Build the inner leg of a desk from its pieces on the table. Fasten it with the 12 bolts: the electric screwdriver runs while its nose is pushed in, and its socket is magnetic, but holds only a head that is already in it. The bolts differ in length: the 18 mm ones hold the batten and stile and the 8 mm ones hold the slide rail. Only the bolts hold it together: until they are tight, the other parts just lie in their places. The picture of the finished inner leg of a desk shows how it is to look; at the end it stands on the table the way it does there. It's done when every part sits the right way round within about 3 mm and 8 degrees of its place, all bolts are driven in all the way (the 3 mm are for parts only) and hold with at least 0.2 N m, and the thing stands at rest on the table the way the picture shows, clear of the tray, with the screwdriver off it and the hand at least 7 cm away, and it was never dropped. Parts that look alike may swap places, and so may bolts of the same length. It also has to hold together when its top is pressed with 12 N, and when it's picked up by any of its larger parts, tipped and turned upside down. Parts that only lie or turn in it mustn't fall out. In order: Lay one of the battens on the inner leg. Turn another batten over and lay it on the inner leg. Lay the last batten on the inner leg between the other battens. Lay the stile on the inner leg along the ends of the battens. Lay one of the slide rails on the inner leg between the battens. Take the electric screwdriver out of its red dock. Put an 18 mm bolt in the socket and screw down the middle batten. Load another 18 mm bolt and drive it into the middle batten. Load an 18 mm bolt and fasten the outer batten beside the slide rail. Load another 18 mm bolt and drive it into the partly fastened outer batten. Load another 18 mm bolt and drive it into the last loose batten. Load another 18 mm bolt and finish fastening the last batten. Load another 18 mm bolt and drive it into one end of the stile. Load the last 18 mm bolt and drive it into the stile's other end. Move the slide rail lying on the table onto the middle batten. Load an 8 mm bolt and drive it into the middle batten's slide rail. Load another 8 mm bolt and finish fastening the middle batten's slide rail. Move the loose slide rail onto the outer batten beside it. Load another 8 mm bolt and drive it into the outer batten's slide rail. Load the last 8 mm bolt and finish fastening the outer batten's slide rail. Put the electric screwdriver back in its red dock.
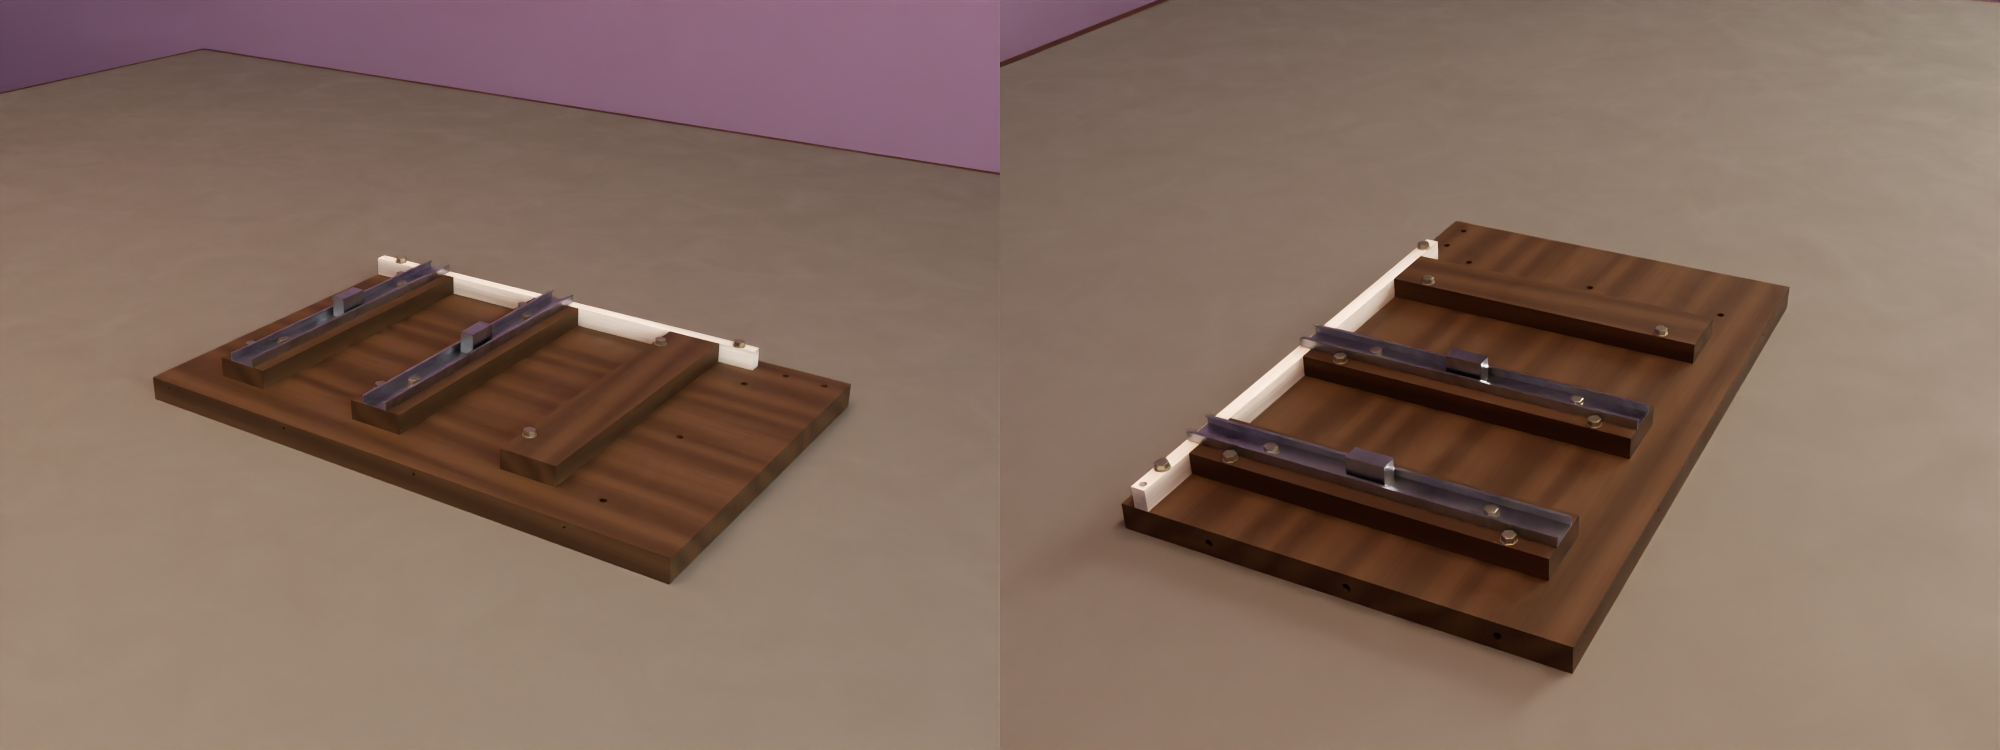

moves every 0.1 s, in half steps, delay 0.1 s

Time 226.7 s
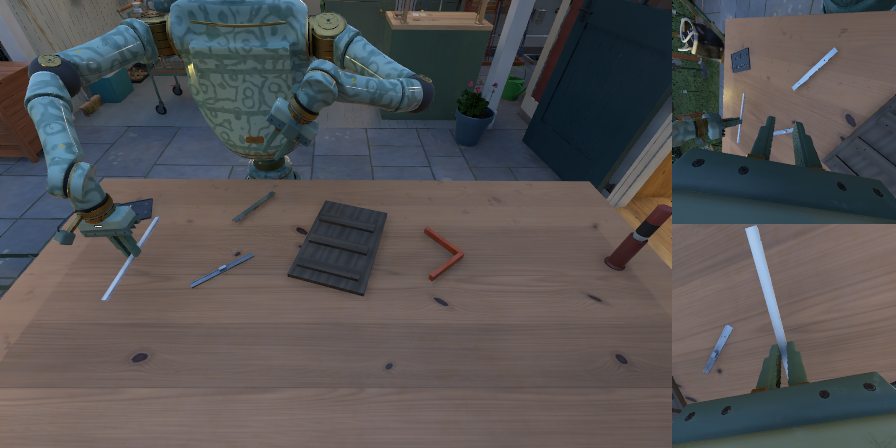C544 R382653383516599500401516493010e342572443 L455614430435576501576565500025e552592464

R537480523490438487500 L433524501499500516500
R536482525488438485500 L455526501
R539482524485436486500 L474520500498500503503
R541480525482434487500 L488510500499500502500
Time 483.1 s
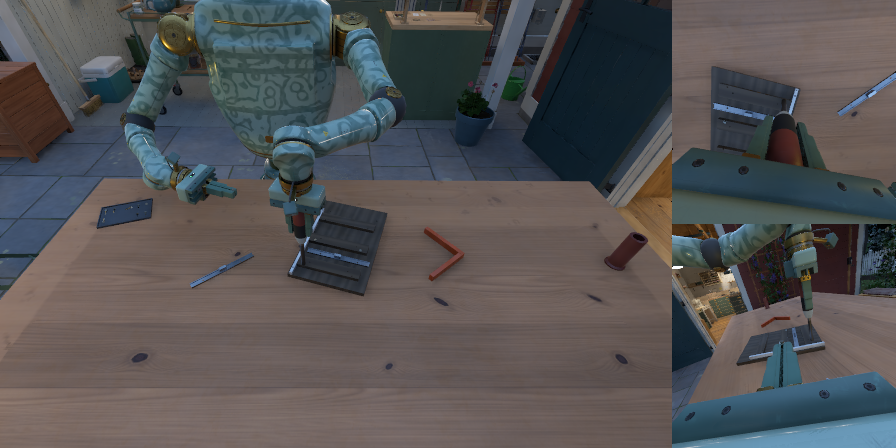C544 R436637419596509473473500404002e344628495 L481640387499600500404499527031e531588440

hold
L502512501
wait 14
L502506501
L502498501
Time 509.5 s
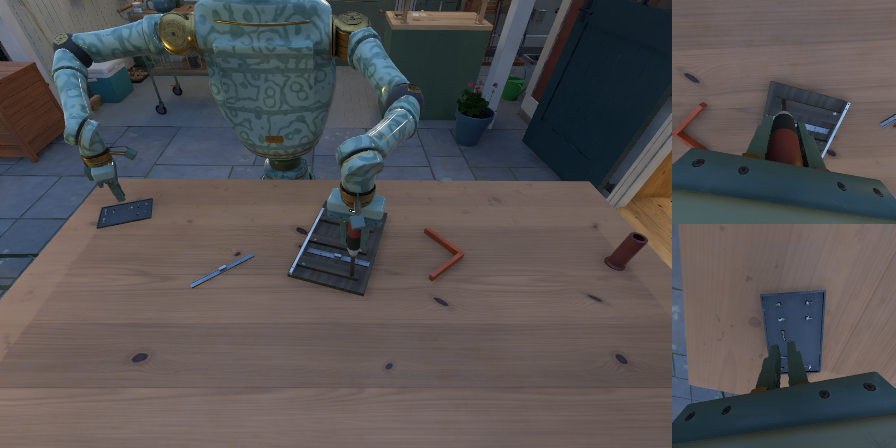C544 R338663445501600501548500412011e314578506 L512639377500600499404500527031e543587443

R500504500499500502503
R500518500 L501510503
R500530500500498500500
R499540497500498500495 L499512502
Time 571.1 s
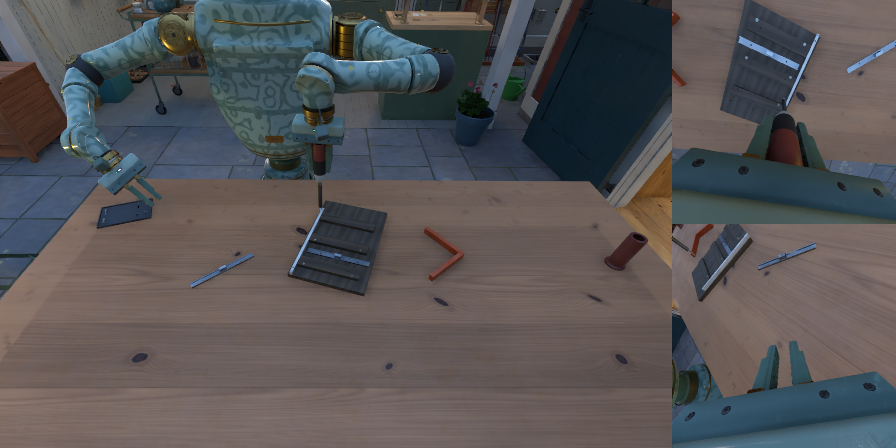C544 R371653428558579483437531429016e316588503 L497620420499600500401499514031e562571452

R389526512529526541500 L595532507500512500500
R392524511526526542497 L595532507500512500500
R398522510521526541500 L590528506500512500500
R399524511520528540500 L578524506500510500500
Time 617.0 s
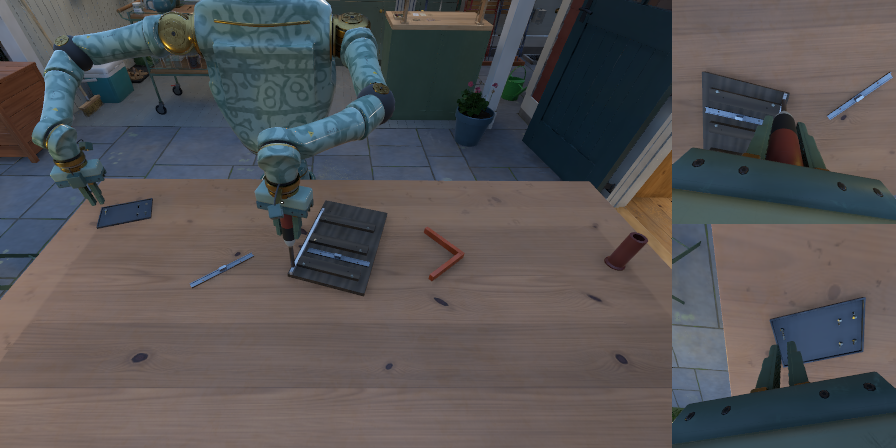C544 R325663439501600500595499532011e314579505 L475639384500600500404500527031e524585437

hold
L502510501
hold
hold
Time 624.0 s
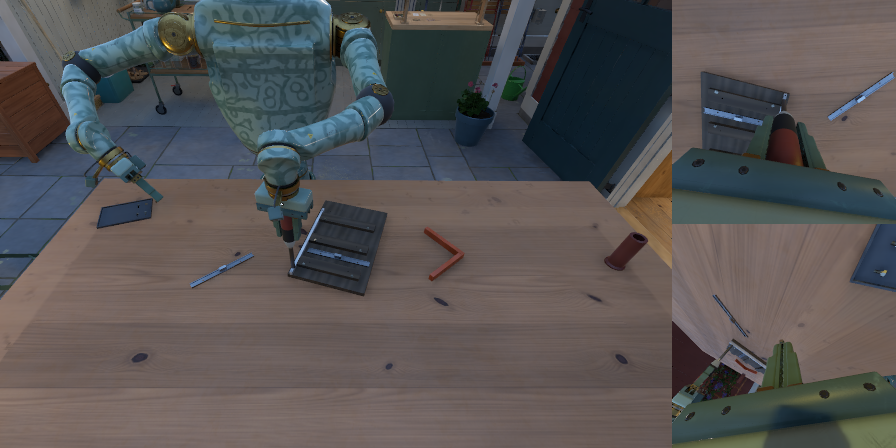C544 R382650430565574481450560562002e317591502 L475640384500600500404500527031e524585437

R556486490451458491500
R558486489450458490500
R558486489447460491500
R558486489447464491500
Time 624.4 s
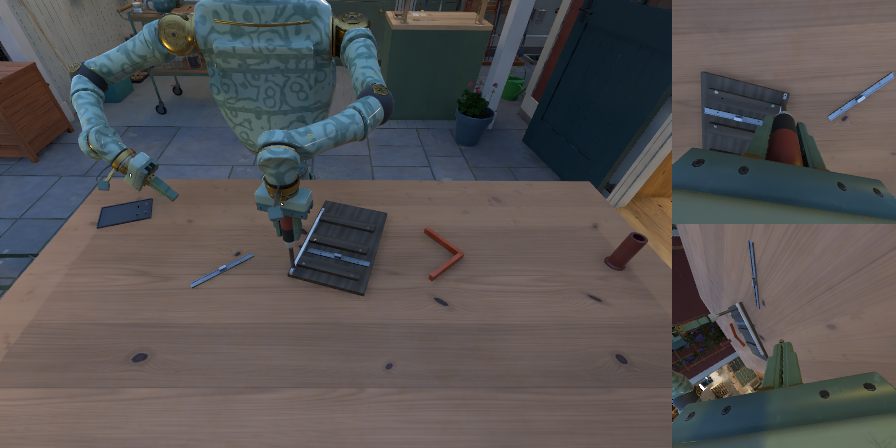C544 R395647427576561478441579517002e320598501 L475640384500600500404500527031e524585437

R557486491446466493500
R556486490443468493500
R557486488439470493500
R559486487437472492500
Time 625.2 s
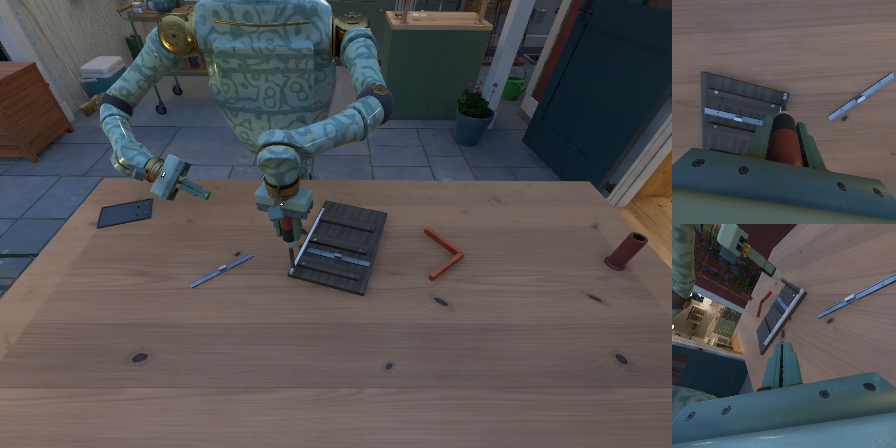C544 R420641422591532474460556427002e333618498 L475640384500600500404500527031e524585437

R556486490435484495500
R554488489438488495500
R547488492444490496500
R536490494457494497500
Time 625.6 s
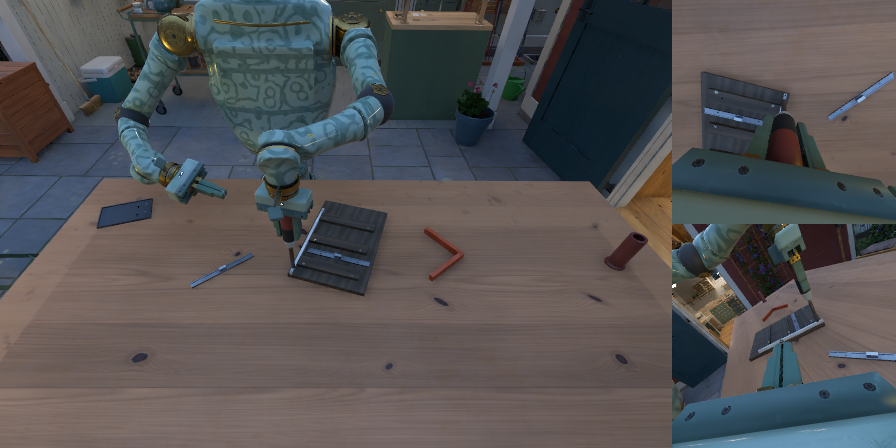C544 R432639420595516473470517406002e344628497 L475640384500600500404500527031e524585437

R525494497472496499500
R513496498487498499500
hold
hold
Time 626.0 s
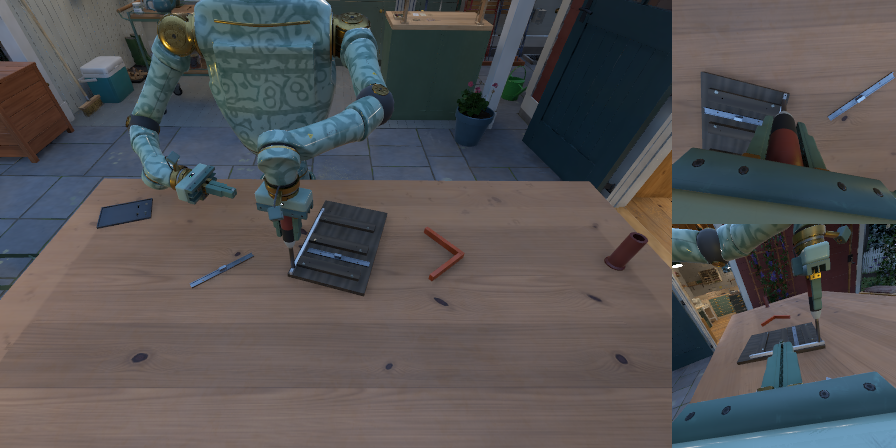C544 R436637419596510473473500404002e347630497 L475640384500600500404500527031e524585437

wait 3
L500504500
L500498500
L500498500500498500500
L502500501499494502500
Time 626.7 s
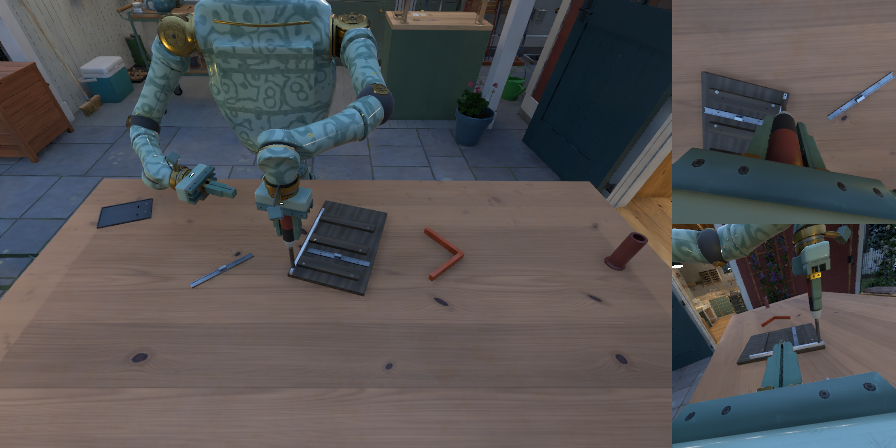C544 R436637419596510473473501404002e347630497 L474639384500600500404500527031e524585437

L502498501499494502500
L500496500500496500500
L500494500
L499490502498498499500
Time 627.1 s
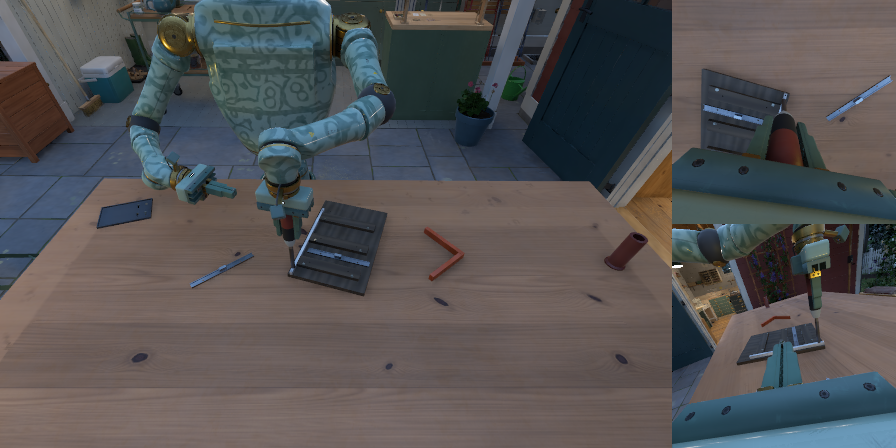C544 R436637419596510473473501404002e347630497 L475639384499600500403499523031e524584437

hold
hold
L500498500
hold
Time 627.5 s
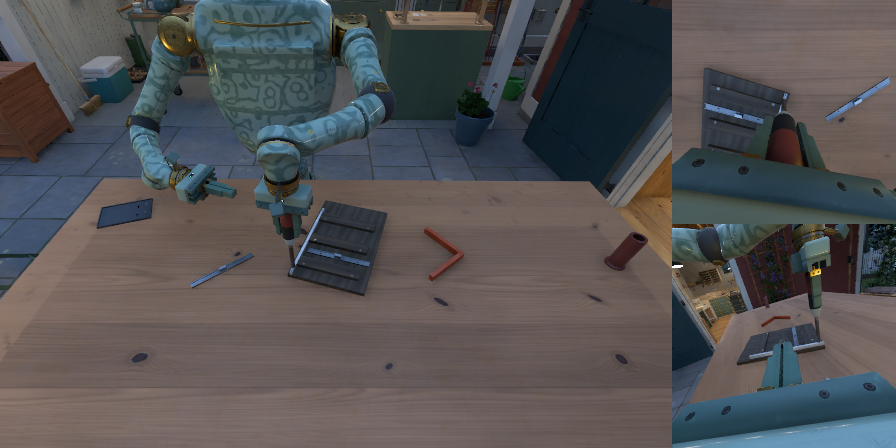C544 R436637419596510473473500404002e347630497 L475638384500600500403500523031e524584437

hold
hold
hold
L499488502
L498460503
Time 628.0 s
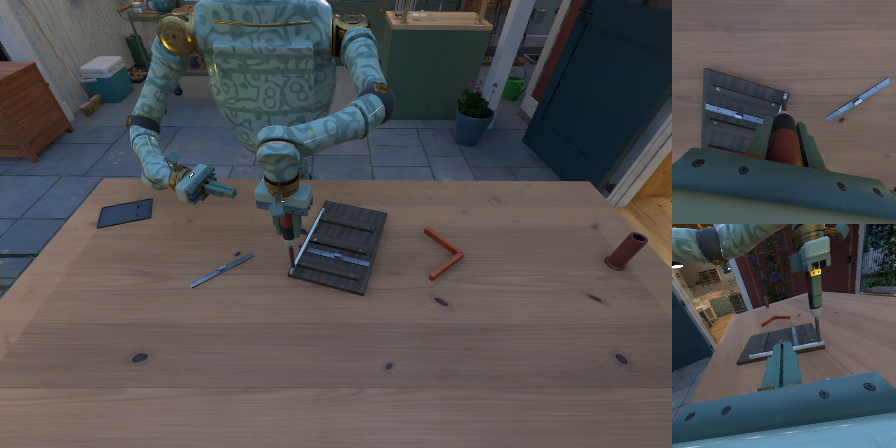C544 R436637419596510473473501404002e347630497 L475637384500600500403500523031e524584437

L491434511
L474428526
L456434541500502500500
L445434551
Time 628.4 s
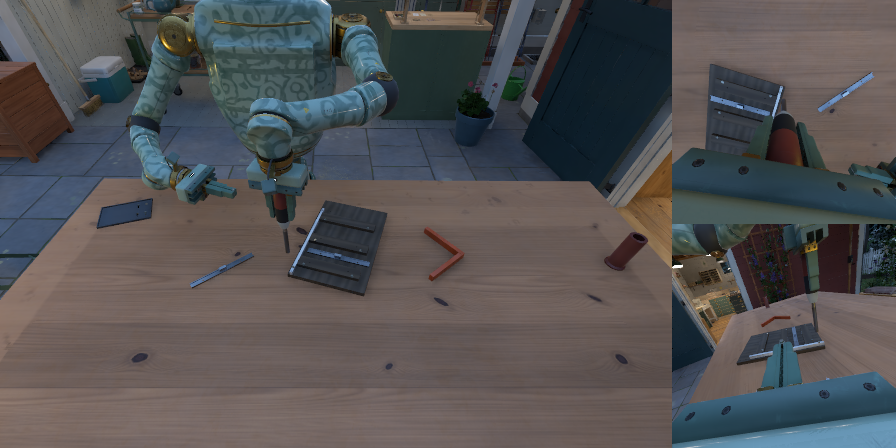C544 R436637419596510473473501404002e347630497 L469624389500600499403500523031e525576436

L441434553502502501500
L444434553502504501500
L445436551
L443436554
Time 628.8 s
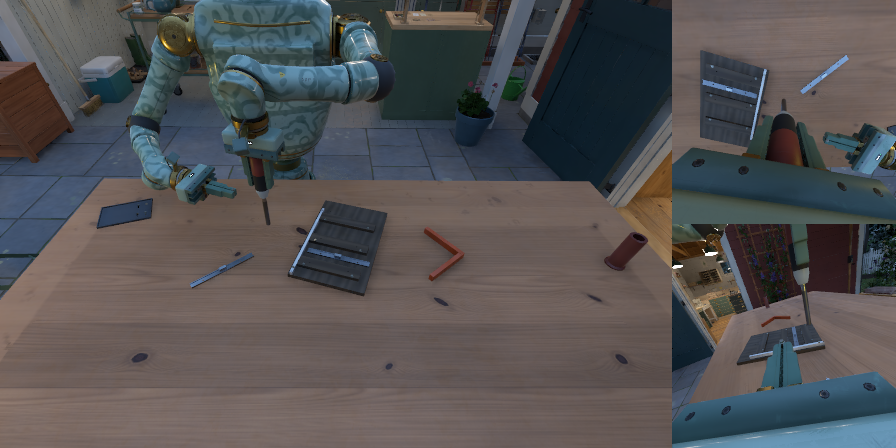C544 R436637419596510473473501404002e347630497 L457610400499600499403499525031e521566435

L442440556501502498500
L440448555500504500500
L441460553
L443480554
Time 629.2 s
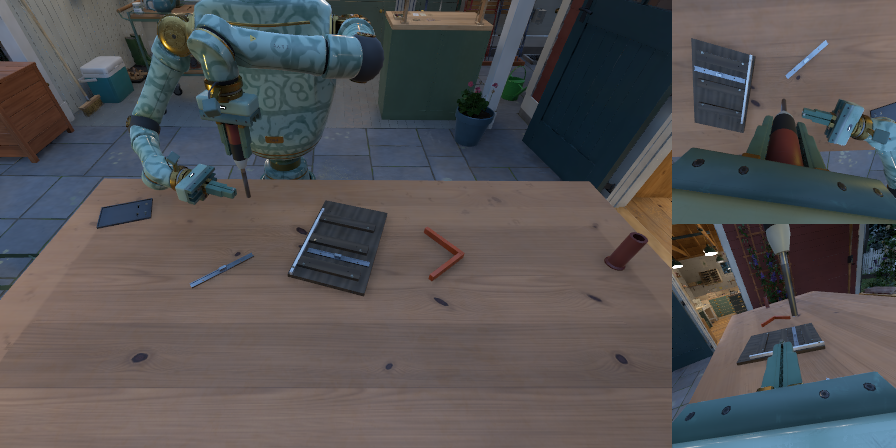C544 R436637419596510473473501404002e347630497 L445599412499600499404500527031e513557435

L449496548
L471500529
hold
L502498501502500501500
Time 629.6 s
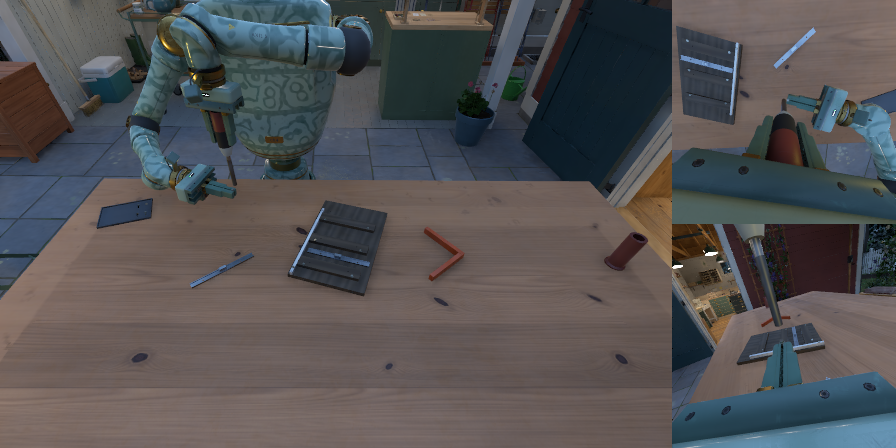C544 R436637419596510473473501404002e347630497 L438599418499600499404500527031e508555436

hold
hold
hold
hold
hold
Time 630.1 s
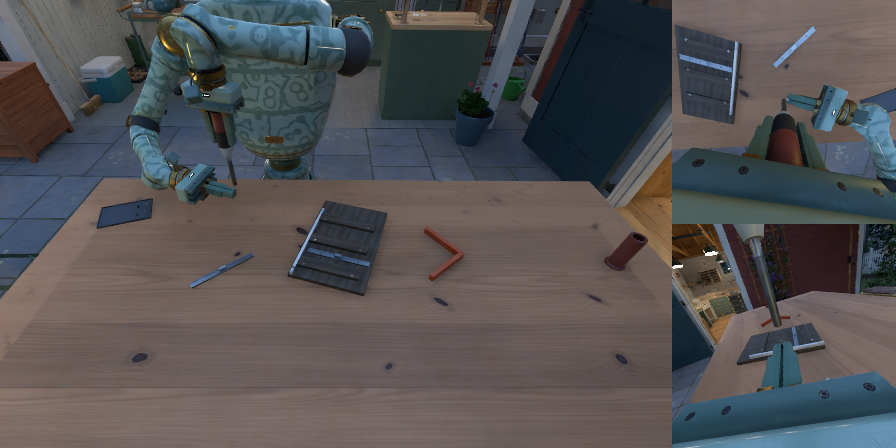C544 R436637419596510473473501404002e347630497 L438599418499600500404499527031e508555436

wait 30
L499500502
L492504505
L487508506
L485512505
L489512503
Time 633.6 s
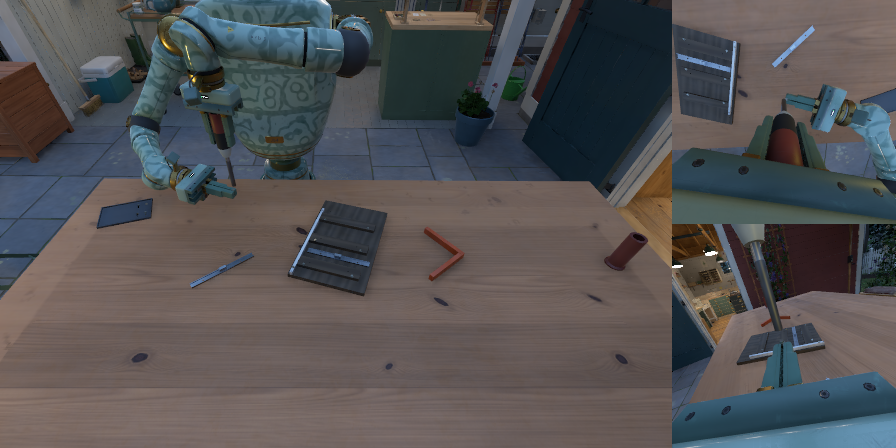C544 R436637419596510473473501404002e347630497 L436601419499600500404499527031e506557436

L496508502
L502506501
L502504501
L500502500
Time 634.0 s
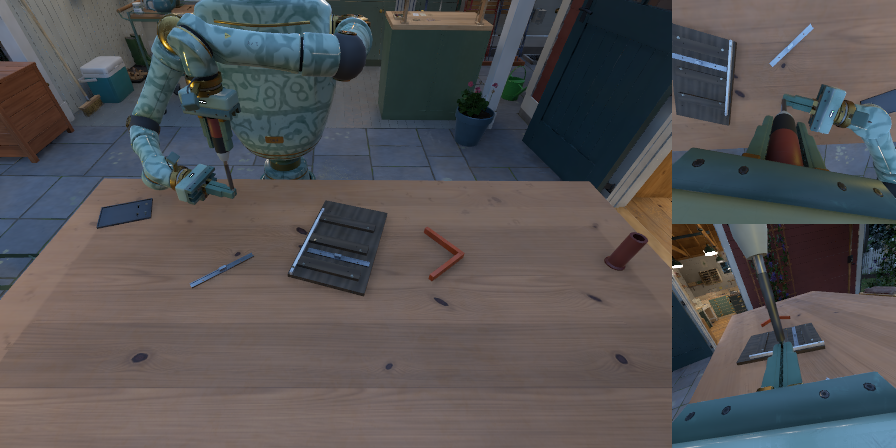C544 R436637419596510473473501404002e347630497 L435603419499600500404499527031e506558435

L500502500
hold
hold
hold
hold
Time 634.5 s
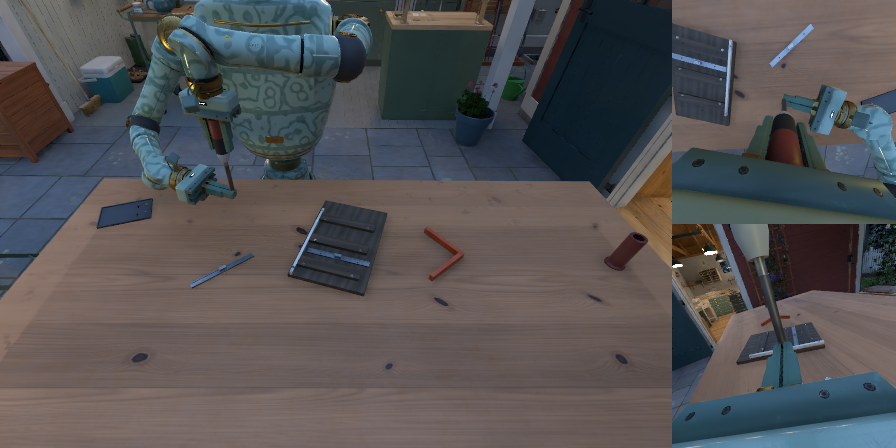C544 R436638419596510473473501404002e347630497 L435603419499600500404499527031e506558435

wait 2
L501500503500508500500
L501500506498528499500
L500500504498544499500
L496500502500550500500
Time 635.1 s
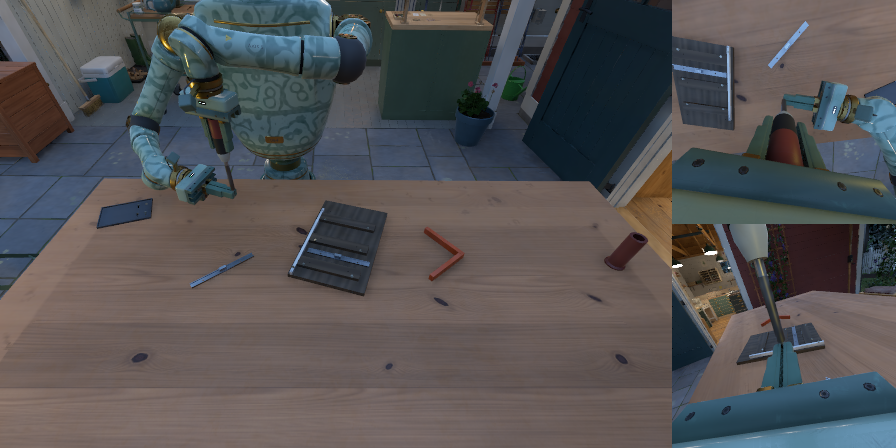C544 R436637419596510473473501404002e347630497 L435603419500600499410500544031e505560435

L496500500502552501500
L498498499502552501500
L501498498499550502500
L503498499499550502500
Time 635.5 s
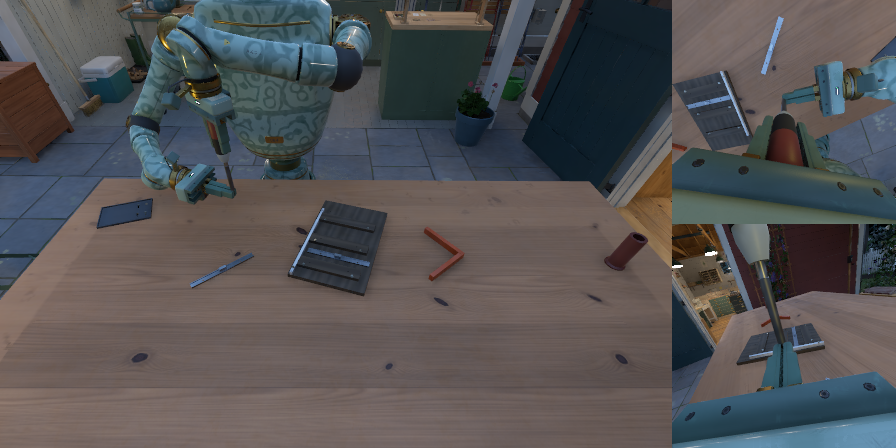C544 R436637419596510473473500404001e347630497 L435604419500600500434500575031e504564435

L503498502499532502500
L501498503500488500500
L500498504500450500500
L498498503500432500500
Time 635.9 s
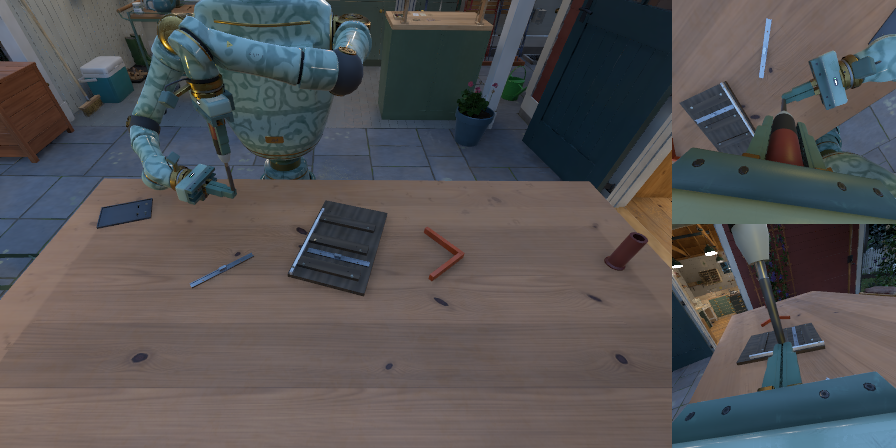C544 R436637419596510473473501404001e347630497 L435604419499600500431499572031e505564435

L497496501500426500500
L498496499500426500500
L501496498500426500500
L504496500499426502500
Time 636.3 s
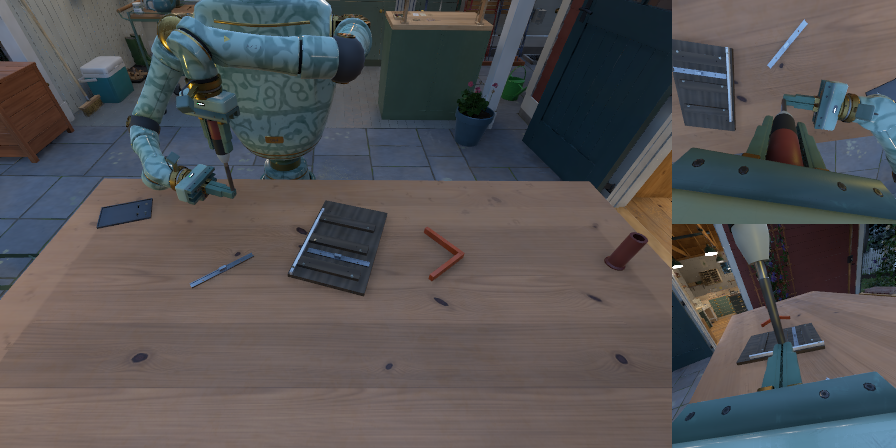C544 R436637419596510473473501404001e347630497 L435604419500600501403500525031e505557436

L503496502497426501500
L502496504498428499500
L501498503500442500500
L500498500500476500500
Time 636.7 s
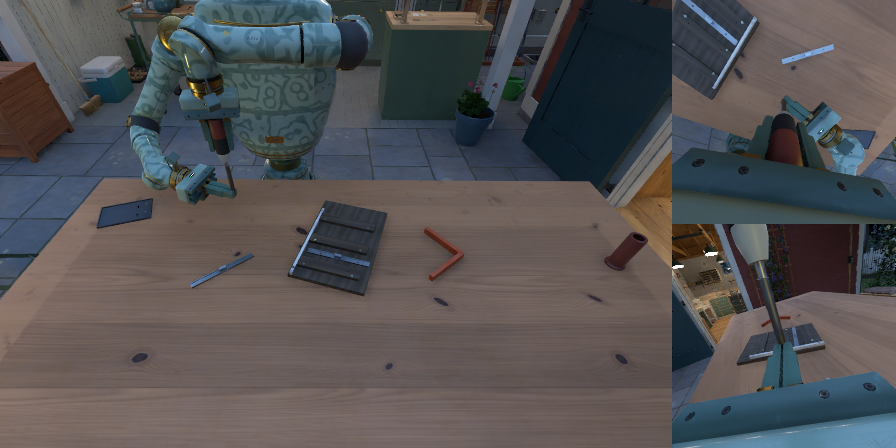C544 R436637419596510473473501404002e347630497 L436604419499600500404499474031e506552437

L500498500500508500500
L500496500498528499500
L502496501498530499500
L502496501500518500500
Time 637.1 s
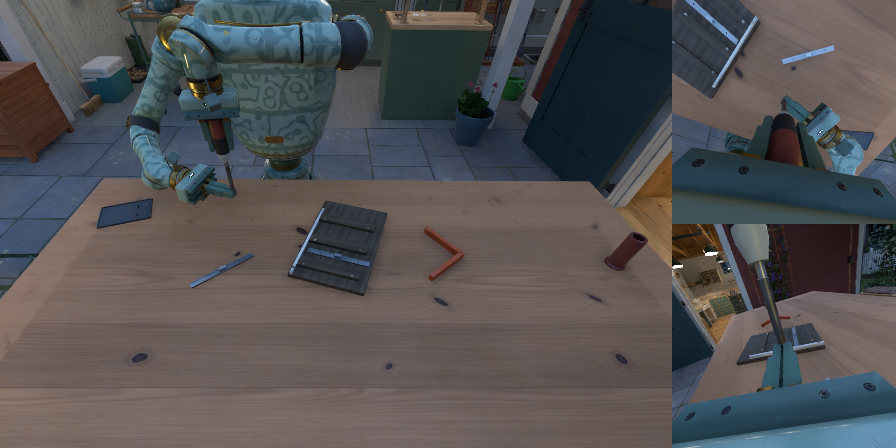C544 R436637419596510473473501404002e347630497 L435604419500600500401499487031e506553436

hold
hold
hold
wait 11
R500500500500500500522
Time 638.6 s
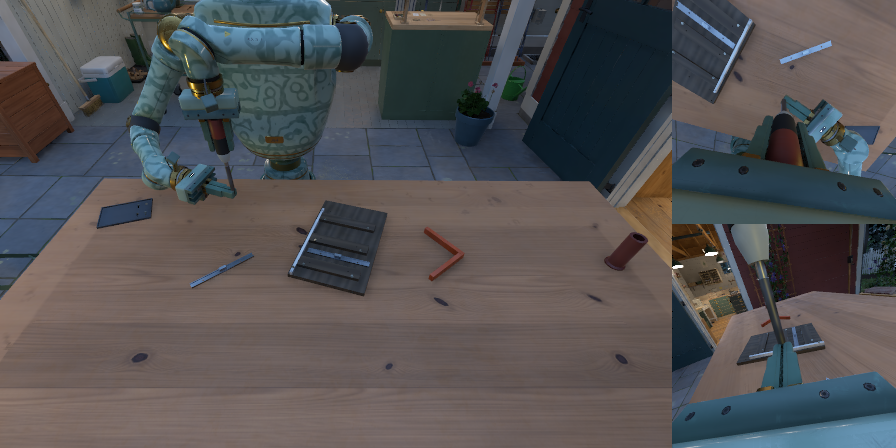C544 R436637419596510473473501404002e347630497 L436604419499600500401499489031e506553436

hold
hold
R501498503
R493498503 L506496501
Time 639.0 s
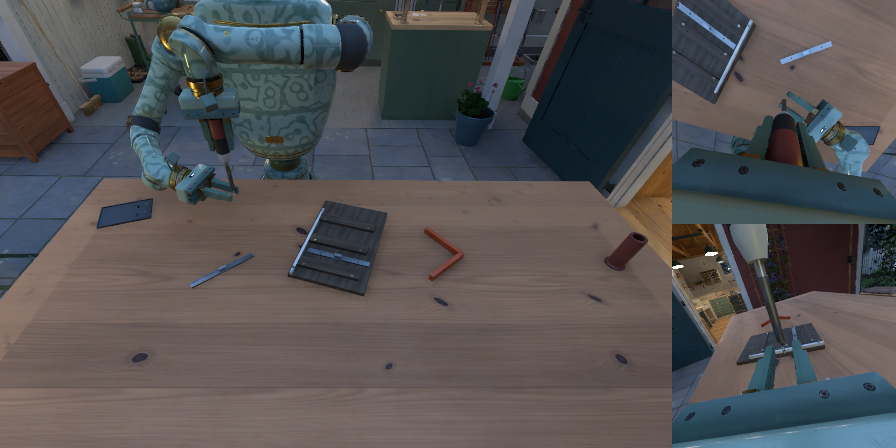C544 R436637419596510473473501404024e347630497 L436604419500600500401500489031e506553436

R478498505 L517494499
R459498510500500504500 L536498503500504500500
R440498510503500514500 L560508513500508500500
R432498507508500529500 L575522523500512500500
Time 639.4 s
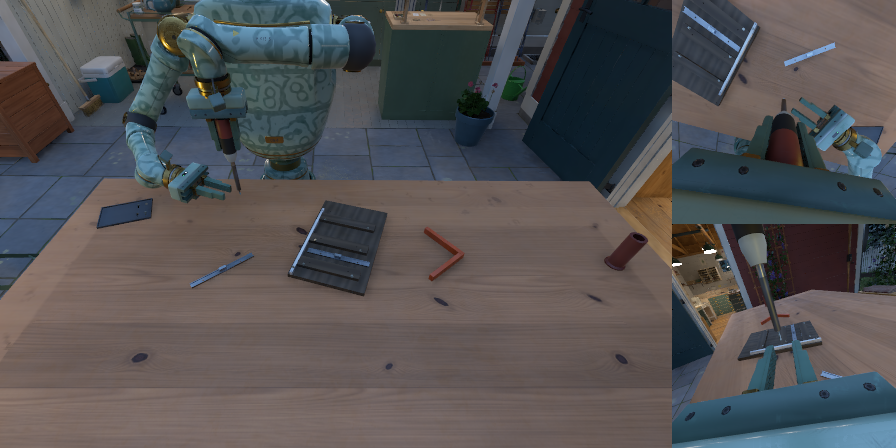C544 R427637421595514473473500404024e341626499 L443604420499600499400499492031e514554436

R438498502513498548500 L580534530501514498500
R443498493517498560500e439408453 L581542536501516498500
R441496489518500565500 L583546541501518498500
R439494488517500567500 L583546541503518499500
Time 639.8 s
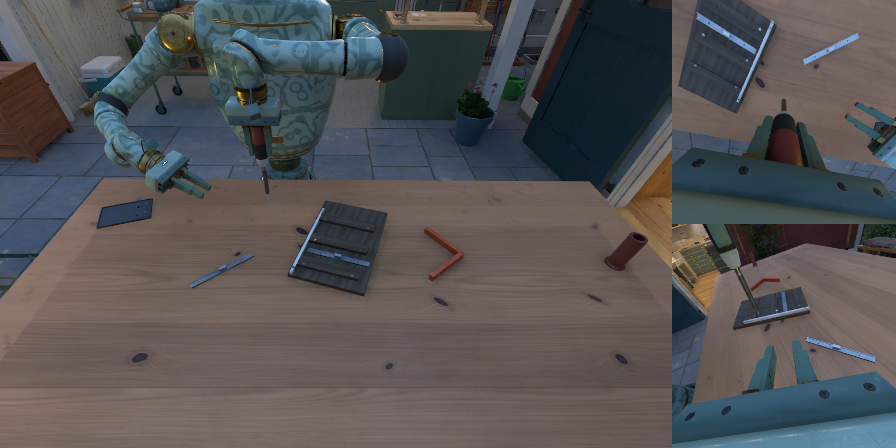C544 R414637420581554478473501404024e328608491 L461613427499600499400499504031e533561438

R435492488517500567500 L579542539503516499500
R432492489519500568500 L577540536501516498500
R430492488519500568500 L574540536501518498500
R432490489519500568500 L573540538500516500500
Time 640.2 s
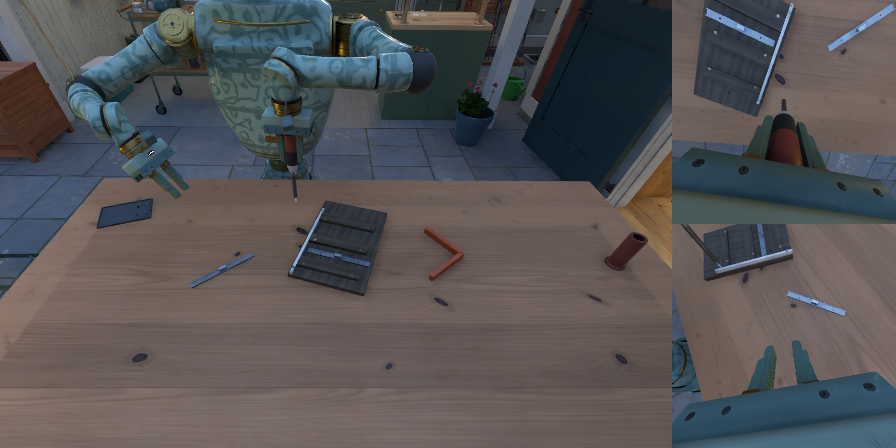C544 R399636417545589487472500404024e327594478 L477622434500600500401500516031e549569444

R435488491517498567500 L575540539500516500500
R446486493515498559500 L567534532501514498500
R461486495512500542500 L546522521501510498500
R478492498509500524500 L523512512
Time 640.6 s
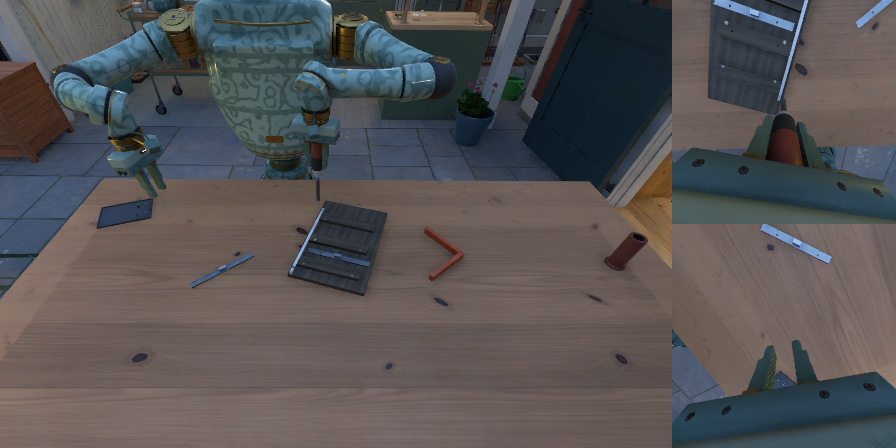C544 R387633415505600498472499404024e332584466 L491630440499600500403500526031e562575453

R491498499505498510500 L509504505500502500500
R499500502502498504500
R502498501
hold
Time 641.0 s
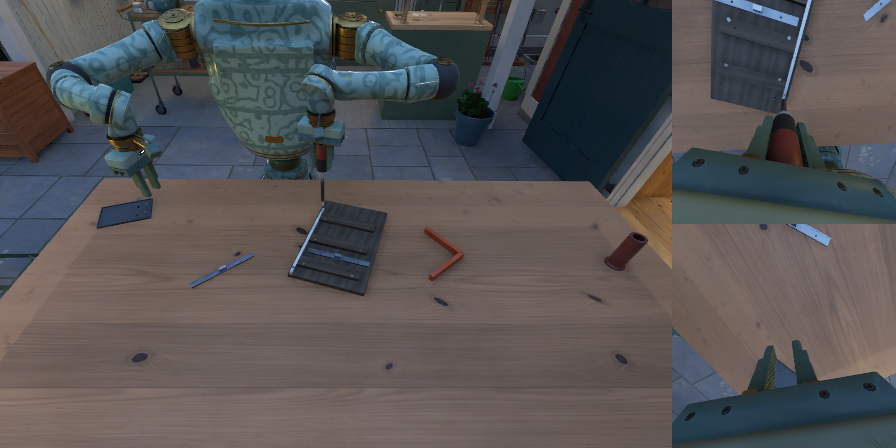C544 R386632415500600500472500404024e333583464 L492631441499600500404500527031e564576454

hold
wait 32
L500500500
L499506497
L499510494
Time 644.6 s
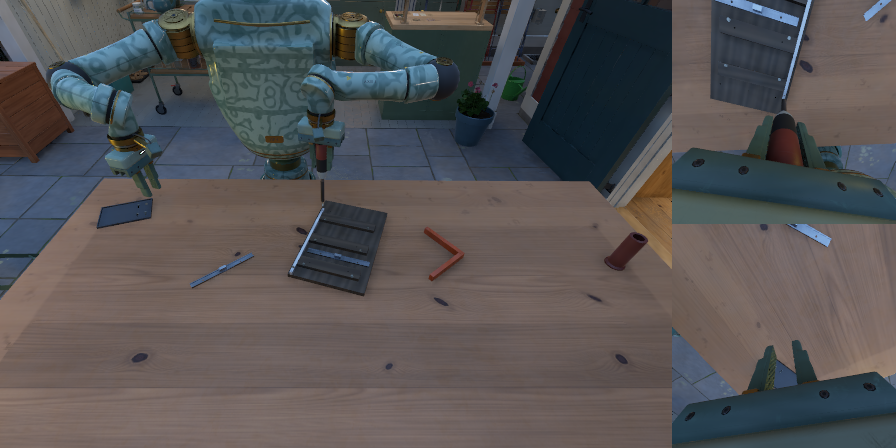C544 R386632415500600500473500404024e333583464 L492631441499600500404500527031e564576454

L498512496
L498510496
L498506499
hold
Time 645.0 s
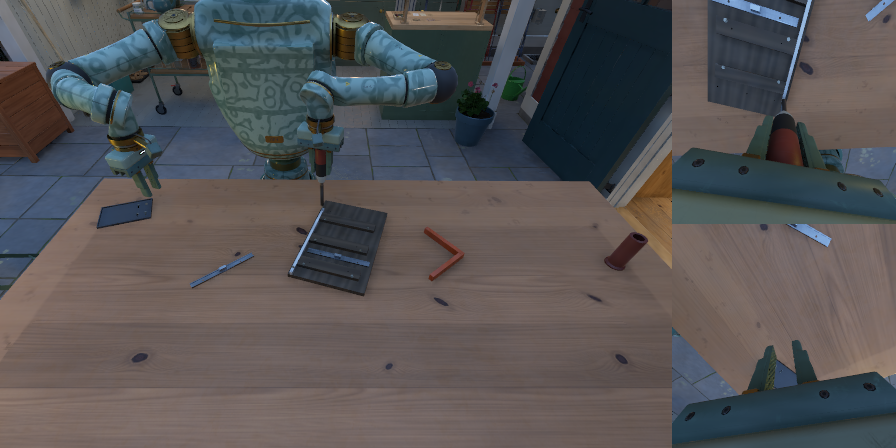C544 R386632415500600500473500404024e333583464 L492634440499600500404500527031e563578454

L500500500
L500502500
L502504501
L501504503
